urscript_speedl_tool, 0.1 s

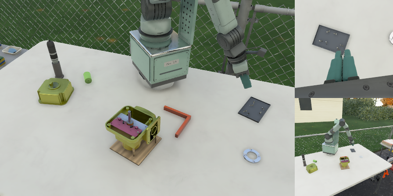R 399 629 831, 46 88 -9, -19 -1 -98, 6. Camera 810, 0 65 76, 100 0 0

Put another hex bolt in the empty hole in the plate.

speedl(in_tool([-0.096, 0.060, -0.067, 0.27, -0.28, -0.51]), a=5)
rq_move(254)
